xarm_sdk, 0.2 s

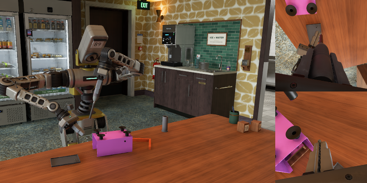R 431 -186 916, 58 54 -61, 69 -73 1, 2. L 448 -103 1141, 1 -32 -95, 89 -44 16, 32. Base. Camera 1692 -629 1411, -83 52 -20, 53 85 2
right.set_servo_cartesian([430.9, -186.1, 916.4, 179.0, -52.3, 44.0])
right.set_gripper_position(13)
left.set_servo_cartesian([447.7, -103.3, 1140.8, 170.5, 16.0, 61.1])
left.set_gripper_position(246)
base.move(0.0, 0.0, 0.0)

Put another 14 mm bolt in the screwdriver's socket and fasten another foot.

right.set_servo_cartesian([436.8, -178.2, 930.3, 173.4, -58.1, 54.2])
right.set_gripper_position(3)
left.set_servo_cartesian([447.3, -103.4, 1141.5, 170.5, 16.0, 61.1])
left.set_gripper_position(171)
